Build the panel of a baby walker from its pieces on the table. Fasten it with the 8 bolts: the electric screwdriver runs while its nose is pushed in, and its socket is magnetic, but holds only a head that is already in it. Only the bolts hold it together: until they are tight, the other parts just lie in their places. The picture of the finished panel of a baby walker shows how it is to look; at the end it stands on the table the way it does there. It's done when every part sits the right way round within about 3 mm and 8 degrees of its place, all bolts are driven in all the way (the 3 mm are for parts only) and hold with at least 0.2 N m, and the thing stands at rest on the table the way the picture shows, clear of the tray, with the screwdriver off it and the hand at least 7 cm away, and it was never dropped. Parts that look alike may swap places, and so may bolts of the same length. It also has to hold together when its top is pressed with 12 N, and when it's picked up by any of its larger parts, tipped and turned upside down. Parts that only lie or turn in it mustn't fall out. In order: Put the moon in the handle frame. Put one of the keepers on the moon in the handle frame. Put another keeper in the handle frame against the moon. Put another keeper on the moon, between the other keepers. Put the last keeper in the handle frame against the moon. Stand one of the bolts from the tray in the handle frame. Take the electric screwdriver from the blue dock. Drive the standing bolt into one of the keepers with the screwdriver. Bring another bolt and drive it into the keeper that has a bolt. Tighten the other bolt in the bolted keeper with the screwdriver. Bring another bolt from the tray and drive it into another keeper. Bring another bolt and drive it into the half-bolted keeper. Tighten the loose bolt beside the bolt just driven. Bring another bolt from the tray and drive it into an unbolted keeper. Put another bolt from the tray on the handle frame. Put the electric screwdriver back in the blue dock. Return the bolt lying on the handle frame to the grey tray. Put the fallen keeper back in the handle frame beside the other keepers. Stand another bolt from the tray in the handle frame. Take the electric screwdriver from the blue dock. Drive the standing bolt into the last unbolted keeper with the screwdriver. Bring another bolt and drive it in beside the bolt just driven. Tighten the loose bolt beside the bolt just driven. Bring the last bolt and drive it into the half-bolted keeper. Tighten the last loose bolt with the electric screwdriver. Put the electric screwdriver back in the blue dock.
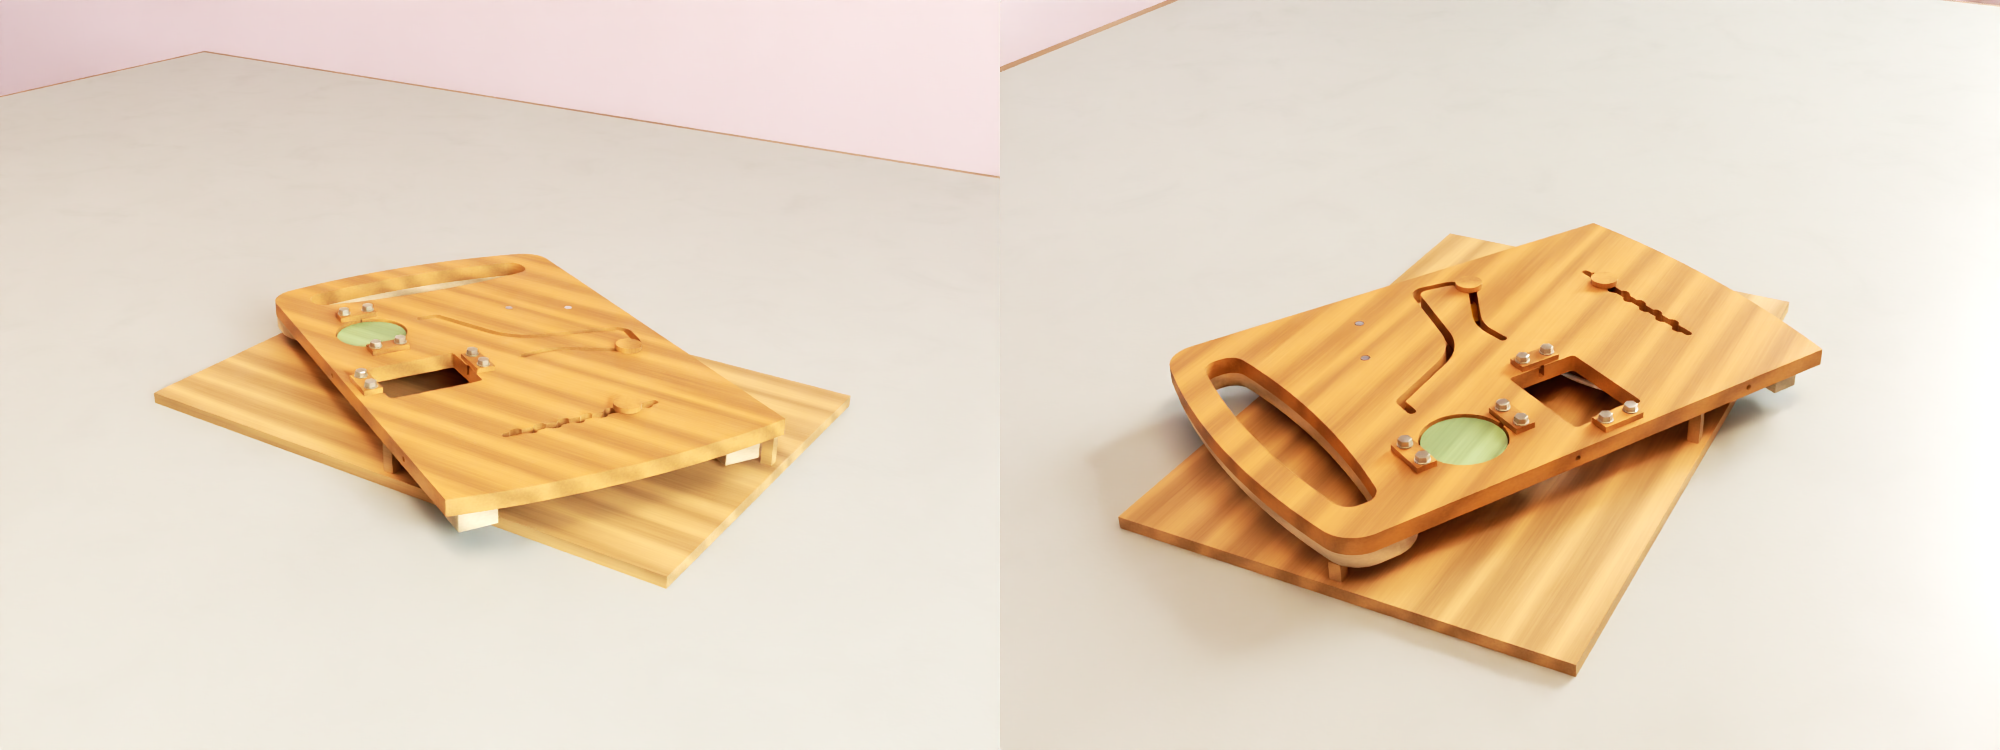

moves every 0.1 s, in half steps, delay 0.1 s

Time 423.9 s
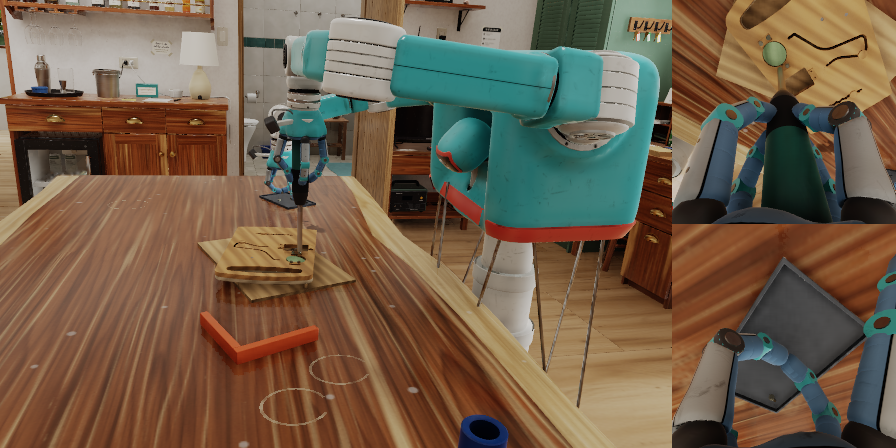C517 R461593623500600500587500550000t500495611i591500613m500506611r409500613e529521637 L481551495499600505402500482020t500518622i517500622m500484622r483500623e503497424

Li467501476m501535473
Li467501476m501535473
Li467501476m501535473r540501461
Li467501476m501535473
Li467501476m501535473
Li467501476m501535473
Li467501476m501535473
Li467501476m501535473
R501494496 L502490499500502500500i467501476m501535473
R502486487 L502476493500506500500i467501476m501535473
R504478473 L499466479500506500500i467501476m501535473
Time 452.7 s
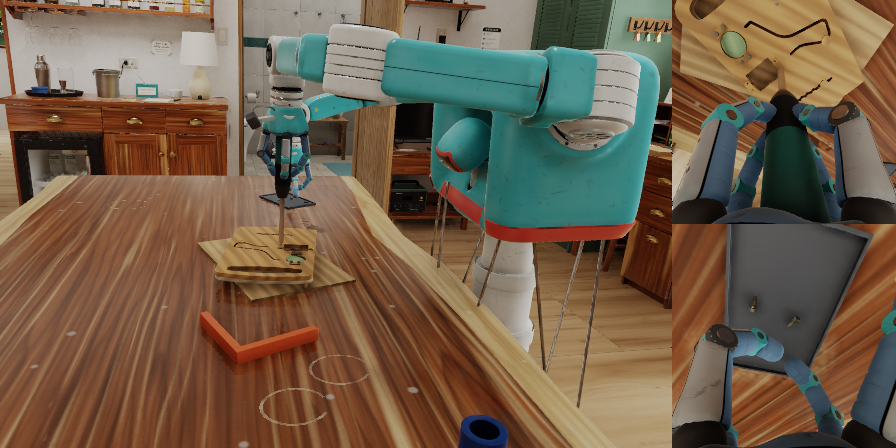C517 R470589619501600497599500514007t500490611i596500609m500510611r408500612e536516641 L472551506497600507401498486020t500517622i517500622m500483622r483500622e503498437

L500498500t501474483i465501474m506534475
L496498499t501474483i465501474m506534475
L494498500t501474483i465501474m506534474
L494498500t501474483i465501474m506534475
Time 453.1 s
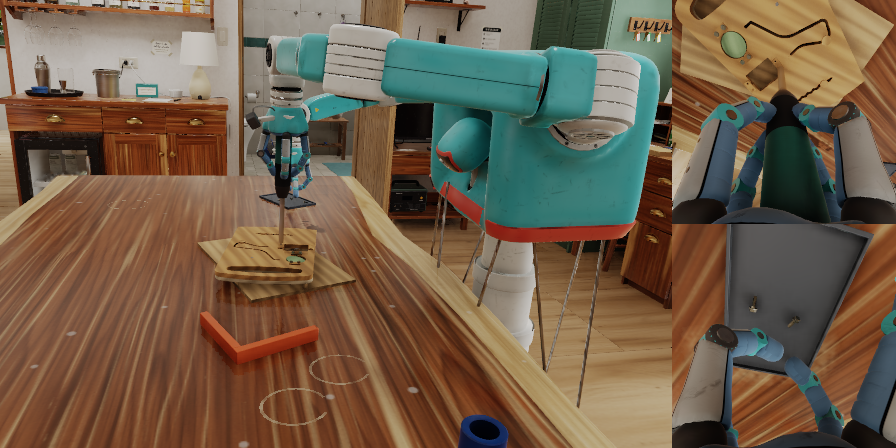C517 R470589619501600497599500514007t500490611i596500609m500510611r408500612e536516641 L472551506498600507401498486021t500517622i517500622m500483622r483500622e503498437

L494498500t501474483i465501474m506534475
Lt501474483i465501474m506534475
L502496499t501474483i465501474m506534475
L506496500t501474483i465501474m506534475
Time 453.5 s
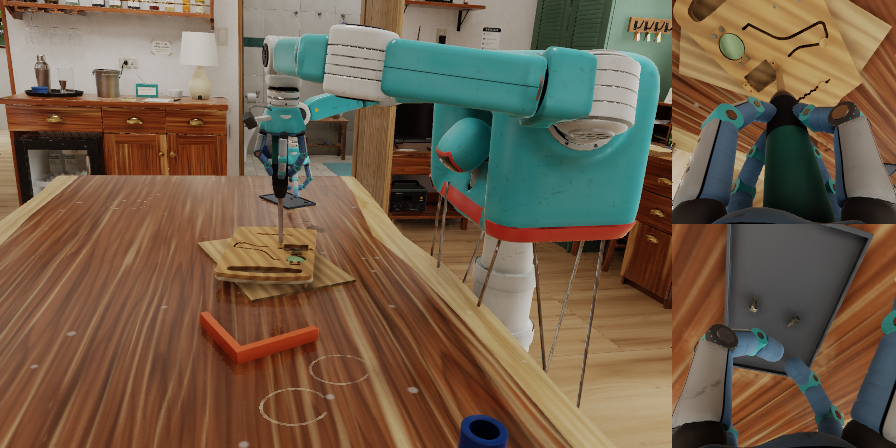C517 R470589619501600497599500514007t500490611i596500609m500510611r408500612e536516641 L471551506498600507401499486021t500518622i517500622m500483622r483500622e503498438

L506496500t501474483i465501474m506534475
Lt501474483i465501474m506534475
Lt501474483i465501474m506534475
Lt501474483i465501474m506534475
Lt501474483i465501474m506534475
Lt501474483i465501474m506534475e502486499
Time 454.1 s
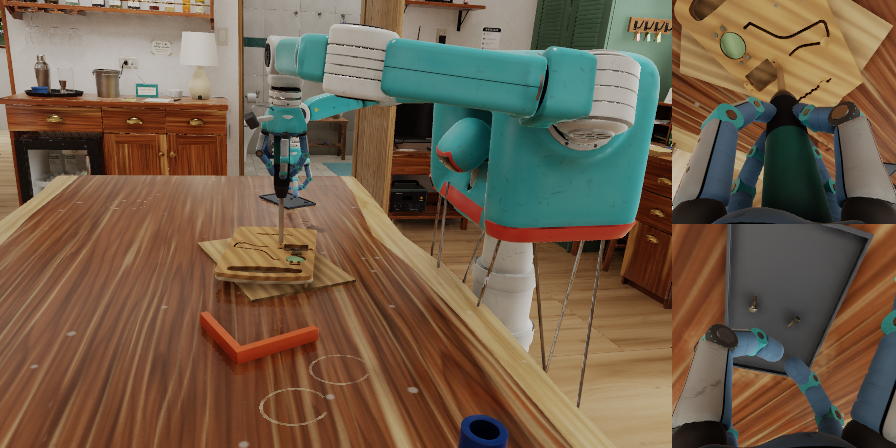C517 R470589619501600497599500514007t500490611i596500609m500510611r408500612e536516641 L471551506498600507401499486021t500518622i517500622m500483622r483500622e503498437

L502498499t501474484i465501474m506534475
L502502499t501474483i464501473m506534475
L503508501t501474483i465501474m506534474
L502508499t501474483i465501475m506534475
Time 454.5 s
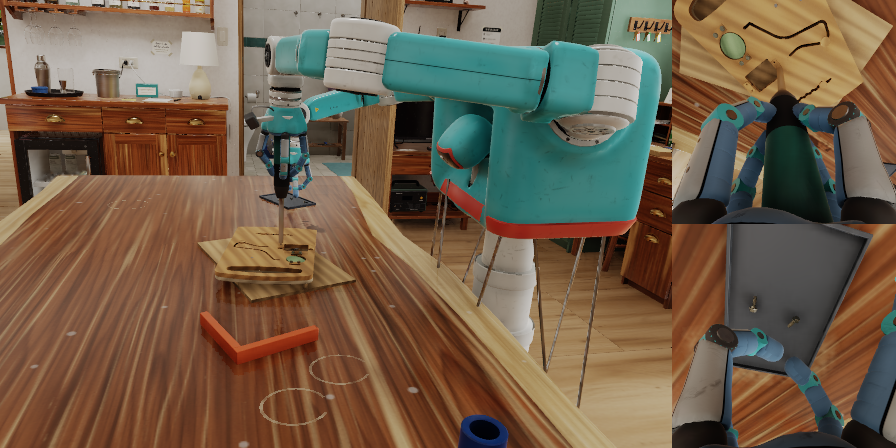C517 R470589619501600497599500514007t500490611i596500609m500510611r408500612e536516641 L472551506497600507401498486021t500518622i517500622m500483622r483500622e503497437

L502506499t501474483i466501476m506534475
Lt501474483i466501475m506534475
Lt501474483i465501475m506534475
Lt501474483i465501475m506534475
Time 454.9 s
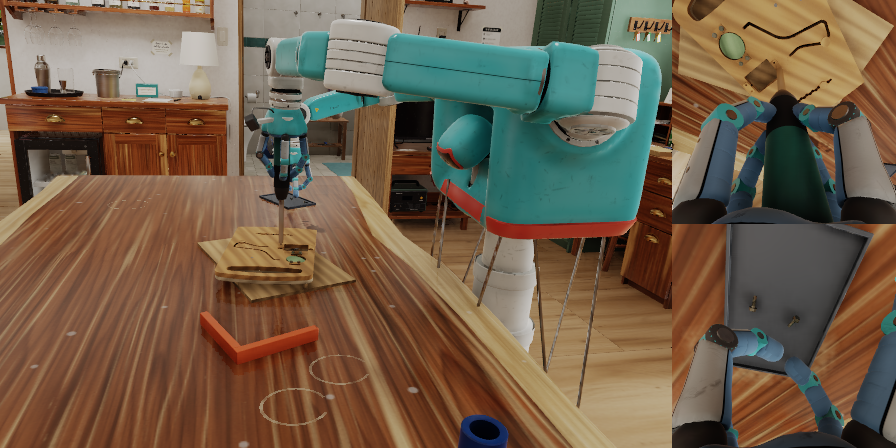C517 R470589619501600497599500514007t500490611i596500609m500510611r408500612e536516641 L472552506497600507401498486021t500518622i517500622m500483622r483500622e503497437

Lt501474483i466501475m506534475r538500464
Lt501474483i466501475m506534475
Lt501474483i465501475m506534475
Lt501474484i465501475m506534475
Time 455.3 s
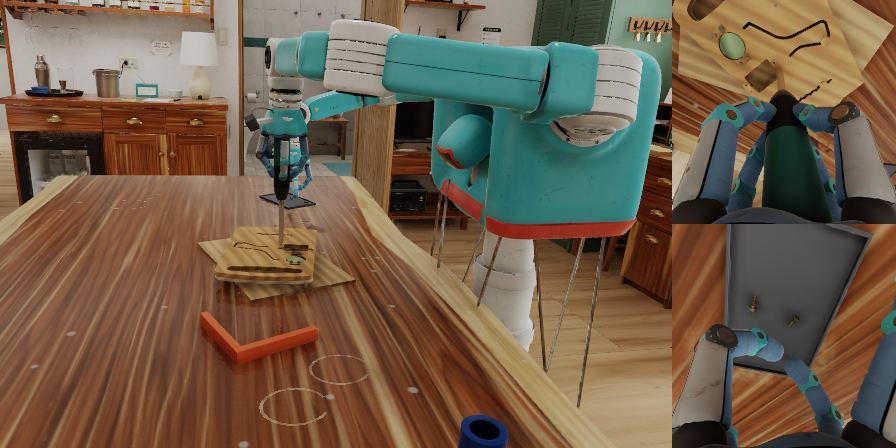C517 R470589619501600497599500514007t500490611i596500609m500510611r408500612e536516641 L472552506497600507401498486021t500518622i517500622m500483622r483500622e503497437

Lt501474483i465501475m506534475
Lt501474483i465501475m506534475
Lt501474483i465501475m506534475
Lt501474483i465501475m506534475
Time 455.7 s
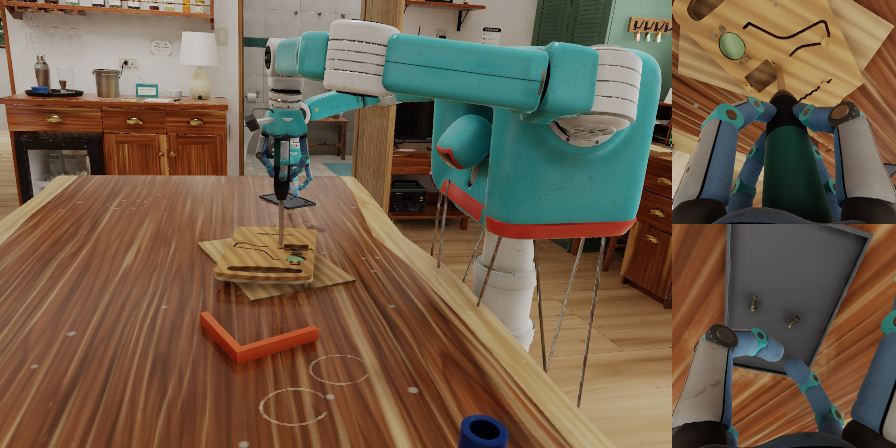C517 R470589619501600497599500514007t500490611i596500609m500510611r408500612e536516641 L472552506497600507401498486021t500518622i517500622m500483622r483500622e503497437

Lt501474483i465501475m506534475
Lt501474483i465501475m506534475
Lt501474483i465501475m506534475
Lt501474483i465501475m506534475
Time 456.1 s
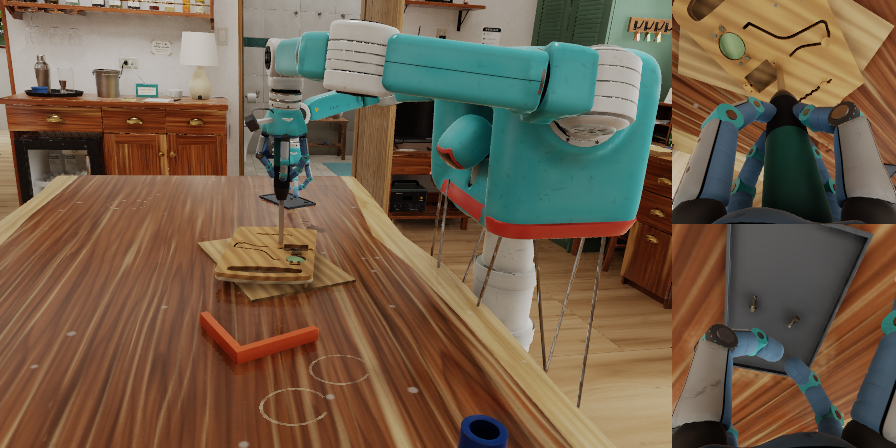C517 R470589619501600497599500514007t500490611i596500609m500510611r408500612e536516641 L472552506497600507401498486021t500518622i517500622m500483622r483500622e503497437

Lt501474483i465501475m506534475
L502500499t501474483i465501475m506534475
L502496499500496500500t501474483i465501475m506534475
L502490499500494500500t501474483i465501474m506534475
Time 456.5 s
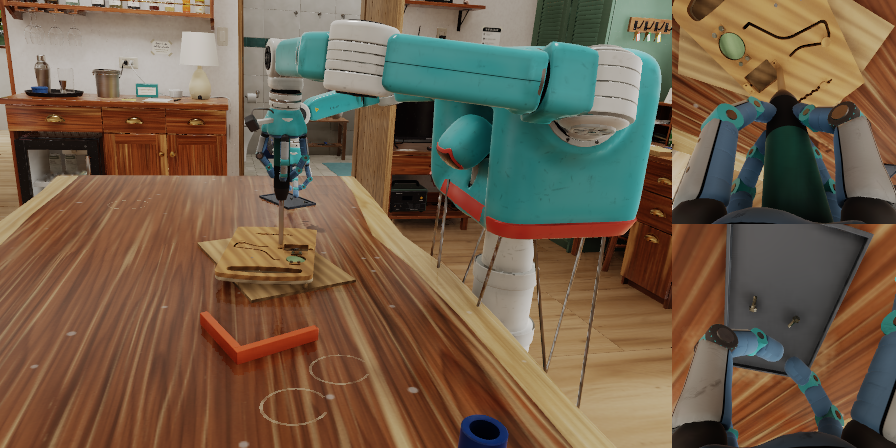C517 R470589619501600497599500514007t500490611i596500609m500510611r408500612e536516641 L472552506497600507401498486021t500518622i517500622m500483622r483500622e503497437

L503490501500494500500t501474483i465501474m506534475
L503488501t501474483i464501473m506534475
L503486501498498501500t501474483i464501474m506534475
Lt501474483i465501474m506534475
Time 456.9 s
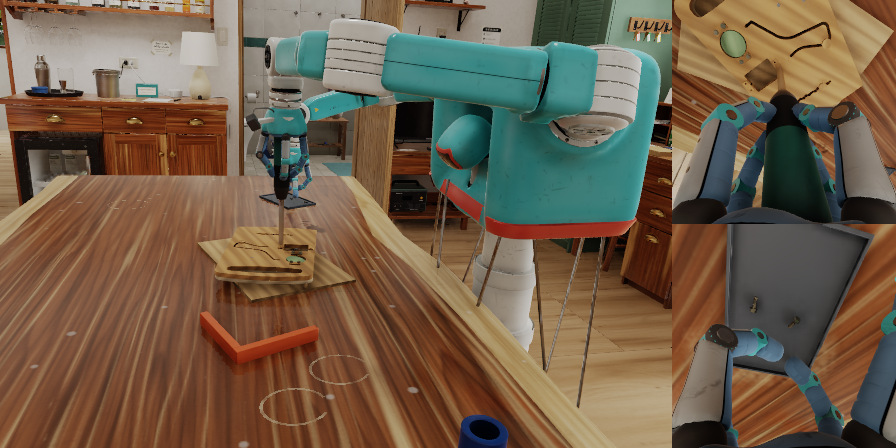C517 R470589619501600497599500514007t500490611i596500609m500510611r408500612e536516641 L472552506497600507402499482021t500518622i517500622m500483622r483500622e503497437

L501492502t502474483i465501474m506534475
L500494500t502474483i465501474m506534475
L502492499t502474483i465501474m506534475
L504492499t502474483i465501474m506534475
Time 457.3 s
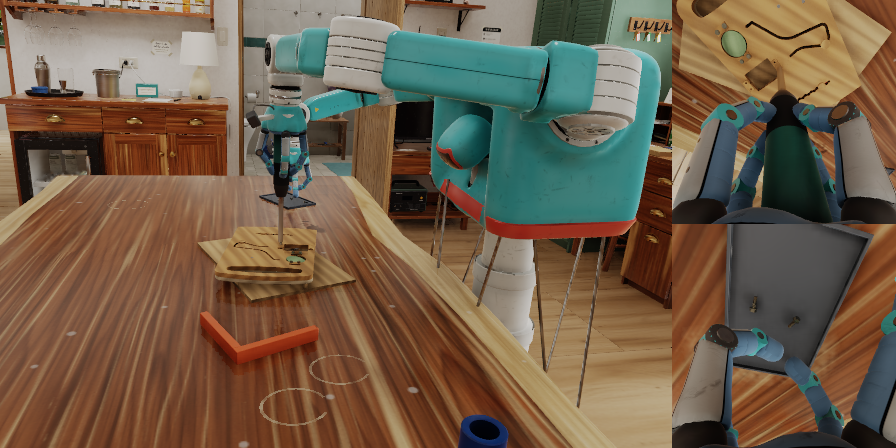C517 R470589619501600497599500514007t500490611i596500609m500510611r408500612e536516641 L471551506497600506402498482021t500518622i517500622m500483622r483500622e503496438

Lt502474483i465501474m506534475
Lt502474483i465501474m506534475
Lt502474483i465501474m506534475
Lt502474483i465501474m506534475
Lt502474483i465501474m506534475
Lt502474483i465501474m506534475
Lt502474483i465501474m506534475
Lt502474483i465501474m506534475
Lt502474483i465501474m506534475
Lt502474483i465501474m507534475
Lt502474483i465501473m507534474
Lt502474483i465501473m507534474
Lt502474483i465501474m507534474
Lt502474483i465501474m507534474
Lt502474483i465501474m507534474
Lt502474484i465501474m507534475
Lt502474484i465501474m507534475
Lt502474484i465501474m507534475
Lt502474483i465501473m507534474r537500464
Lt502474483i465501474m507534475
Lt502474483i465501474m507534475
Lt502474483i464501473m507534474
Lt502474483i464501473m507534474
Lt502474483i465501474m507534475
Lt502474483i465501474m507534475
Lt502474483i465501474m507534475
Lt502474483i464501473m507534474
Lt502474483i464501473m507534474
Lt502474483i465501474m507534475
Lt502474483i465501474m507534475
Lt502474483i465501474m507534475
Lt502474483i464501474m507534475r537500465
Lt502474483i464501474m507534475
Lt502474483i464501474m507534475
Lt502474483i464501474m507534475
Lt502474483i465501474m507534475
Lt502474483i465501474m507534475
Lt502474483i464501474m507534475
Lt502474483i464501473m507534475
Lt502474483i464501474m507534475
Lt502474483i465501474m507534475
Lt502474483i465501474m507534475
Lt502474483i464501474m507534475
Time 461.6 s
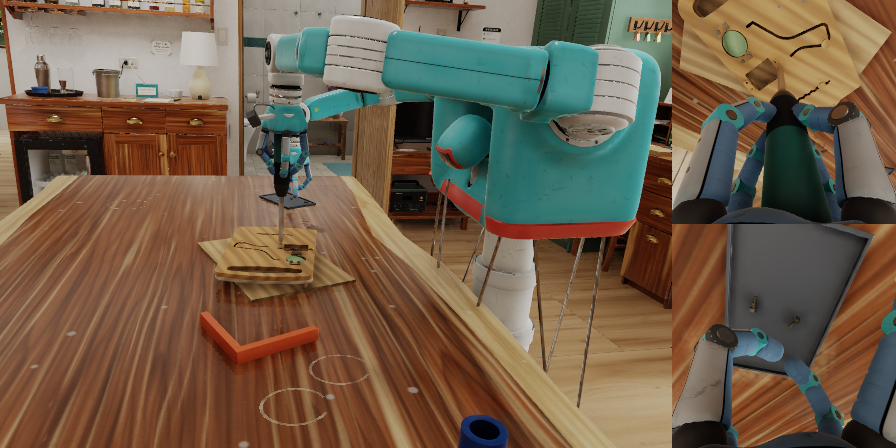C517 R470589619501600497599500514007t500490611i596500609m500510611r408500612e536516641 L472550506497600506402498482021t500518622i517500622m500483622r483500622e503496438

Lt502474483i464501473m507534475
Lt502474483i464501474m507534475
Lt502474483i465501474m507534475
Lt502474483i465501474m507534475
Lt502474483i464501474m507534475
Lt502474483i464501473m507534475
Lt502474483i464501474m507534475
Lt502474483i465501474m507534475
Lt502474483i465501474m507534475
Lt502474483i464501474m507534475
Lt502474483i464501473m507534474
Lt502474483i464501474m507534475
Lt502474483i465501474m507534475
Lt502474483i465501474m507534475
Lt502474483i464501474m507534475
R499502504500502500500 Lt502474483i464501473m507534474
R497510509500506500500 Lt502474483i464501474m507534475
R496520514500508500500 Lt502474483i465501474m507534475
R497524516500508500500 Lt502474483i465501474m507534475
R499522511 Lt502474483i464501474m507534475
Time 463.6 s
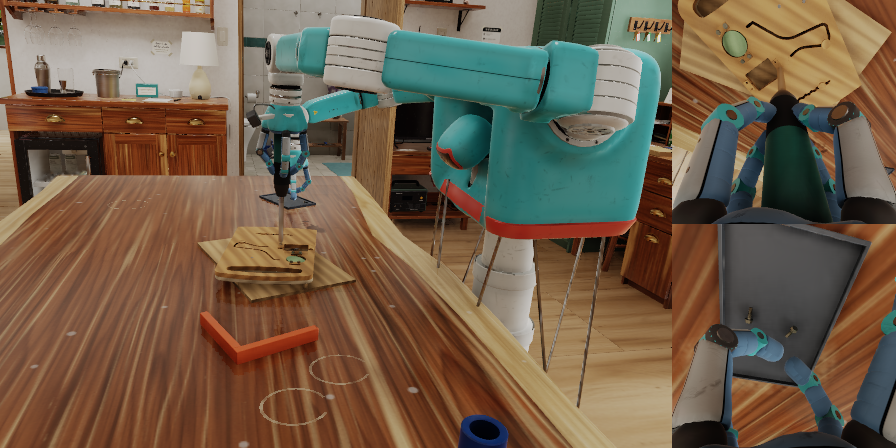C517 R469592621501600497599500510007t500490611i596500609m500510611r408500612e535518641 L472550506497600506402498482021t500518622i517500622m500483622r483500622e503496438

R501518504 Lt502474483i464501473m507534474
R501510502 Lt502474483i464501474m507534475
R500506500 Lt502474483i465501474m507534475
R502504499 Lt502474483i465501474m507534475
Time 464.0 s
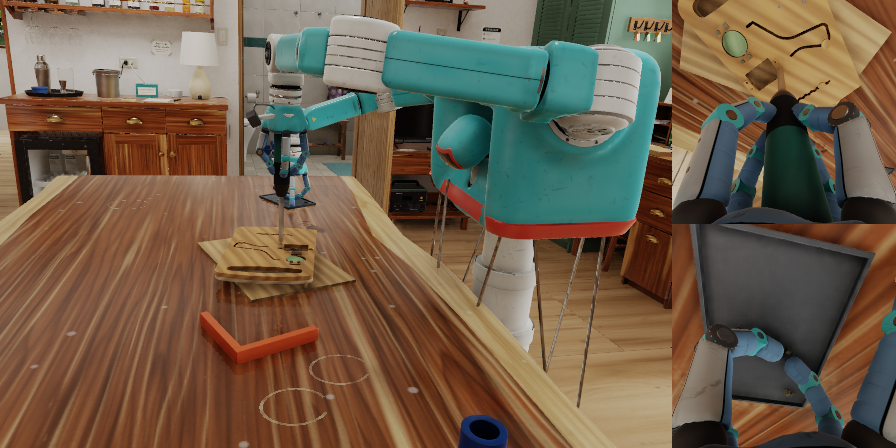C517 R468597622501600497600499508007t500490611i596500609m500510611r408500612e535520640 L472550506497600506402498482021t500518622i517500622m500483622r483500622e503496438

R502502499 Lt502474483i464501473m507534474
Lt502474483i464501473m507534474
Rt500499501r496500496 Lt502474483i465501474m507534475
Lt502474483i465501474m507534475
Rm500501501 Lt502474483i465501474m507534475
Lt502474483i464501473m507534474
Rt500499502m500501502 Lt502474483i464501473m507534474
Rt500504501m500496501 Lt502474483i465501474m507534475
Lt502474483i465501474m507534475
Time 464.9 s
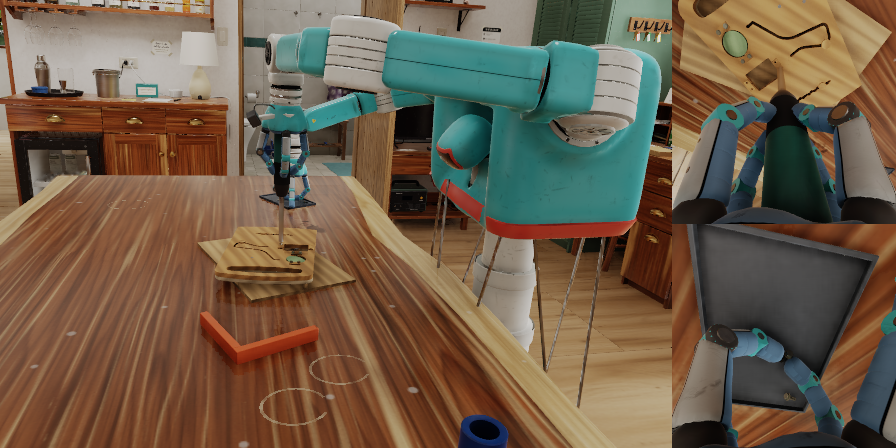C517 R468598622500600497600500508006t500490611i596500609m500510611r408500612e535521640 L472550506497600506402498482021t500518622i517500622m500483622r483500622e503496438

R502502499t500504500m500495500 Lt502474483i465501474m507534475
Rt500504500m500495500 Lt502474483i464501474m507534475
Rt500501500i500500501m500498499r497500497 Lt502474483i464501474m507534475
Rt500502498i497500502m500496497r499500499 Lt502474483i465501474m507534475
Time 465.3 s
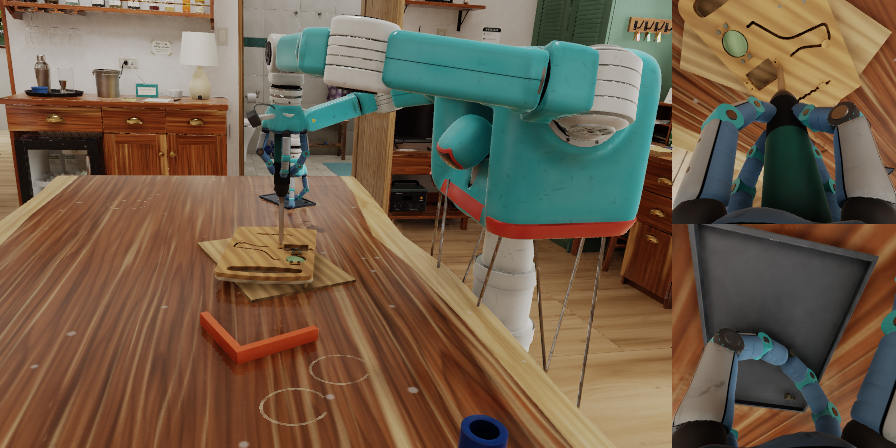C517 R468598622500600497600500508000t500495611i596500608m500506611r408500612e535521640 L472550506497600506402498482021t500518622i517500622m500483622r483500622e503496438

Ri495500504m500496496r502500501 Lt502474483i465501474m507534475
Ri495500504r503500502 Lt502474483i464501474m507534475
Ri495500504r503500503 Lt502474483i464501474m507534475
R503498501t500501499i495500504m500497498 Lt502474483i464501474m507534475
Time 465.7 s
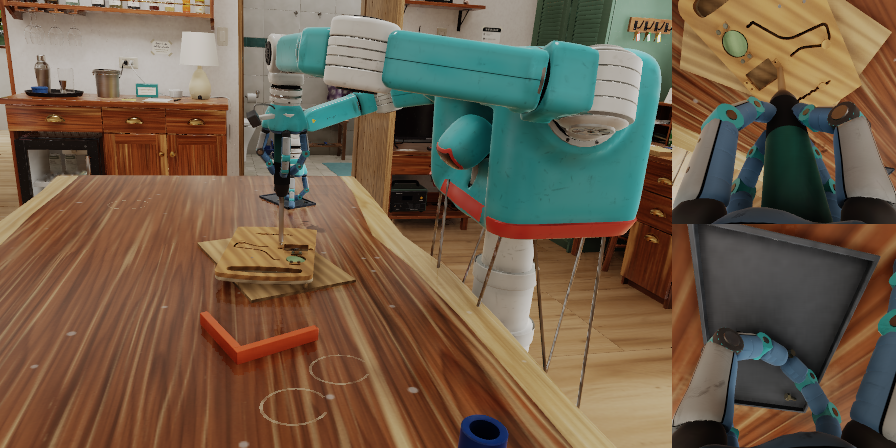C517 R468598622500600497600500509000t500494610i593500611m500506610r409500613e535521640 L472550506497600506402498482021t500518622i517500622m500483622r483500622e503496438

R503490501502502499500m500498499 Lt502474483i465501474m507534475
R502482499504502501500i495500504r502500501 Lt502474483i465501474m507534475
R502474499504500501500t500500501i495500503m500499500r501500500 Lt502474483i464501474m507534475
R502474499i498500501 Lt502474483i464501474m507534475
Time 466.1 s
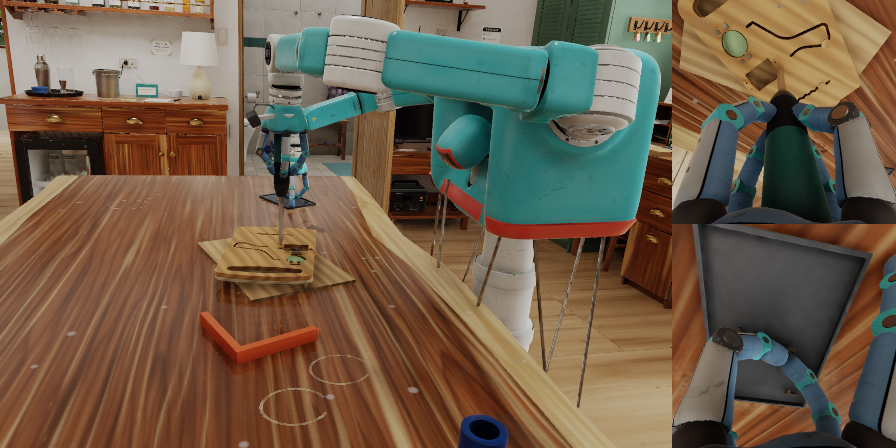C517 R468596622500600499600500508000t500494610i588500615m500506610r411500614e535520640 L472550506497600506402498482021t500518622i517500622m500483622r483500622e503496438

R502480499t500501500i501500500r501500500 Lt502474483i464501474m507534475
R502488499r500500501 Lt502474483i465501474m507534475
Ri502500499 Lt502474483i465501474m507534475
Ri502500498m500498499r499500500 Lt502474483i464501474m507534475
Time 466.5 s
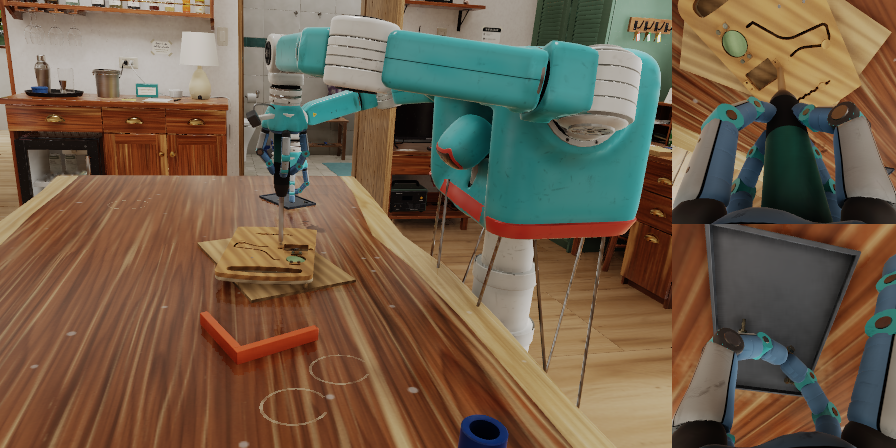C517 R468593622501600500600500508000t500494611i589500614m500506611r411500614e535518641 L472550506497600506402498482021t500518622i517500622m500483622r483500622e503496438

R503496501503500501500i503500498r499500499 Lt502474483i464501474m507534475
Rr497500498 Lt502474483i465501474m508534475
R502496499500500500500 Lt502474483i465501474m508534475
Lt502474483i464501474m508534475r537500466
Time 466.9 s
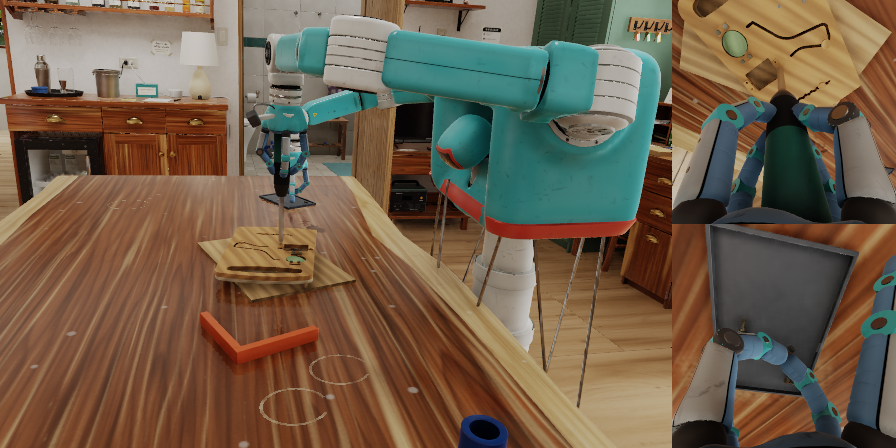C517 R468593622500600501600500508000t500494611i590500614m500506611r410500614e535518641 L472550506497600506402498482021t500518622i517500622m500483622r483500622e503496438

Lt502474483i464501474m508534475
Lt502474483i464501474m508534475
Lt502474483i465501474m508534475
Lt502474483i465501474m508534475
Lt502474483i464501474m508534475
Lt502474483i464501474m508534475
Lt502474483i464501474m508534475
Lt502474483i465501474m508534475
Lt502474483i465501474m508534475
Lt502474483i464501474m508534475
Lt502474483i464501474m508534475
Lt502474483i465501474m508534475
R501492496 L503486495502502499500t502474483i465501474m508534475
R502486487 L502472487502506499500t502474483i464501474m508534475
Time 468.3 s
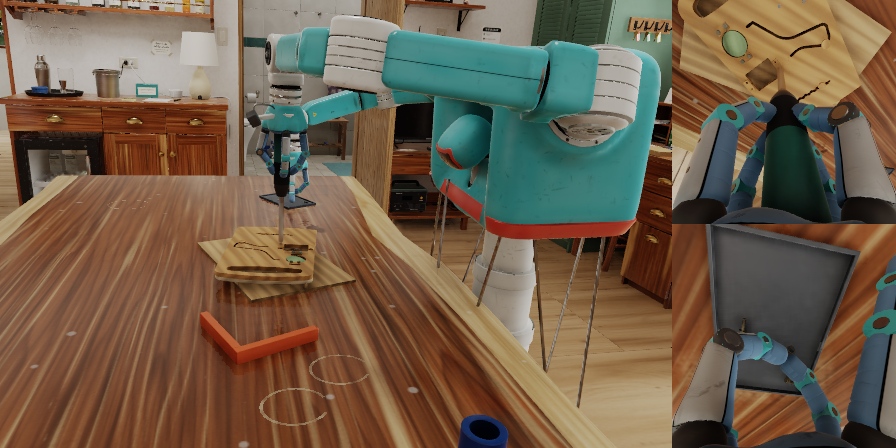C517 R468593622500600500600500508000t500494611i591500613m500506611r409500613e535518641 L472550506497600506402499482021t500518622i517500622m500483622r483500622e503496438

R501474472500498500500 L505466463501508502500t502474483i464501474m508534475
R501464458500496500500 L508472428t502474483i465501474m508534475
R500460448500496500500 L510482402t502474483i465501474m508534475
R500462443500496500500 L508486396t502474483i465501474m508534475
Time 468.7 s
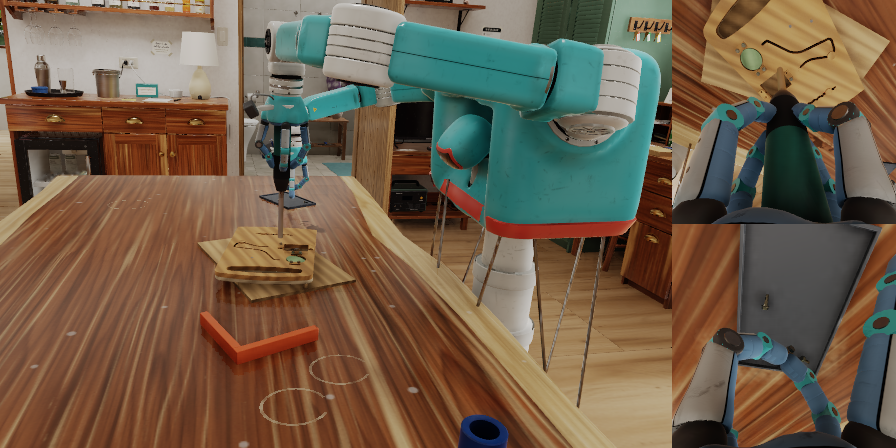C517 R468588615500600500600500510000t500494611i591500613m500506611r409500613e534517640 L472545495497600507401498486021t500518622i517500622m500483622r483500622e503493428

R501466441500494500500 L508486396t502474483i464501474m508534475
R503474438500494500500 L507488399t502474483i464501474m508534475
R504480436500494500500 L507490399t502474483i465501474m508534475
R504486436500494500500 L510488398t502474483i465501474m508534475
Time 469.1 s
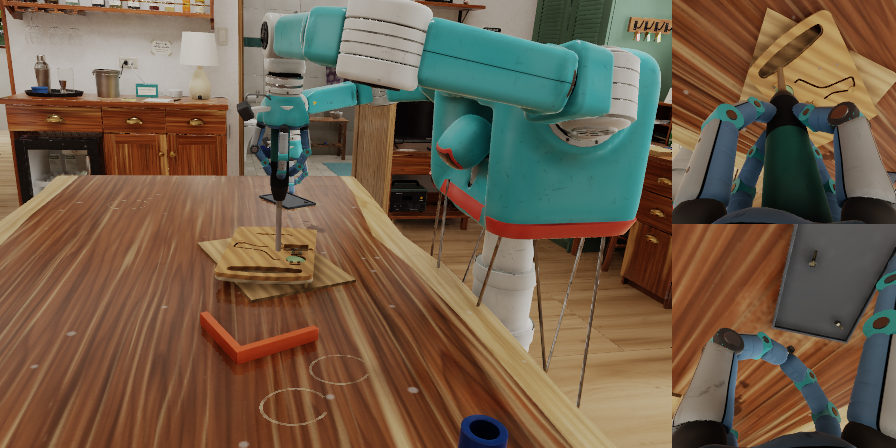C517 R468582601500600501599500514000t500494611i591500613m500506611r409500613e530516638 L474544472497600507401498486021t500518622i517500622m500483622r483500622e508493407

R502490436500494500500 L512486401t502474483i465501474m508534475
R500494435498494501500 L510490410t502474483i464501474m508534475
R500496435498494501500 L508496430t502474483i464501474m508534475
R501498434500492500500 L506494454t502474483i465501474m508534475
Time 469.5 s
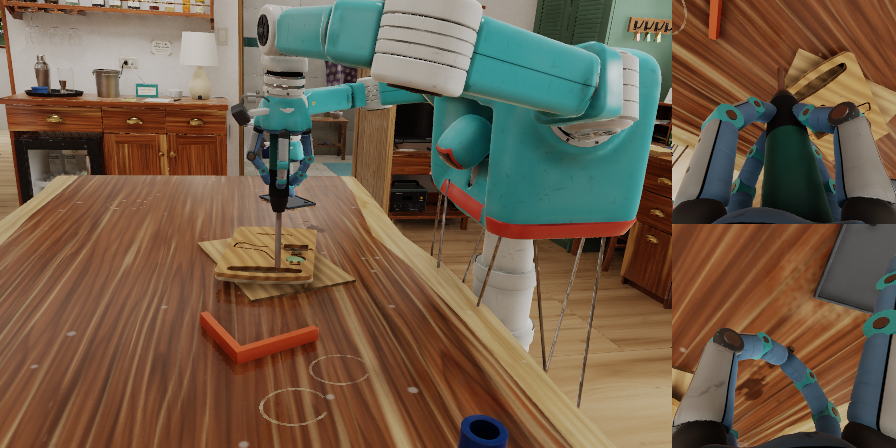C517 R468580587500600500598500518000t500494611i591500613m500506611r409500613e524520634 L475543451497600507401498486021t500518622i517500622m500483622r483500622e516492389

R501496434500492500500 L503492478t502474483i465501474m508534475
R500496435500494500500 L502492493t502474483i465501474m508534475
R498496435500494500500 Lt502474483i464501474m508534475
R500496437500494500500 L502494499t502474483i464501474m508534475
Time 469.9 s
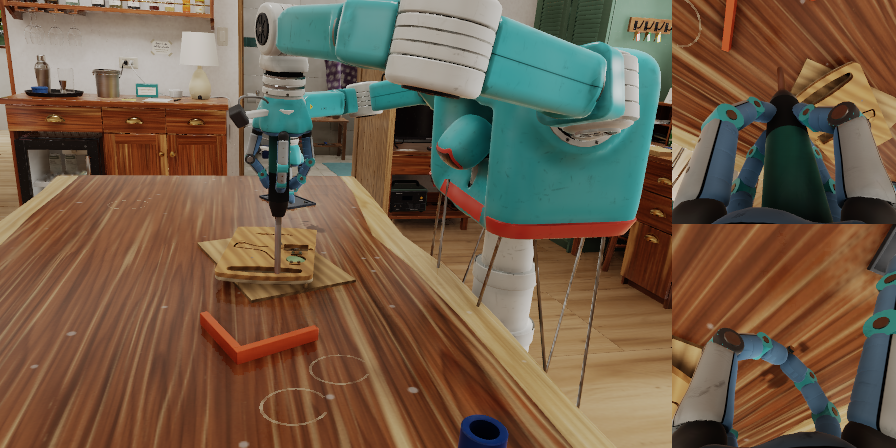C517 R468580571500600500597500524000t500494611i591500613m500506611r409500613e515525625 L476542447497600507401498486021t500517622i518500623m500483623r483500622e519492384

R503496438500494500500 Lt502474483i465501475m508534474
R503496434500492500500 Lt502474483i465501474m508534474
R501496434500492500500 Lt502474483i464501473m508534474
R501496434498494501500 Lt502474483i464501473m508534474
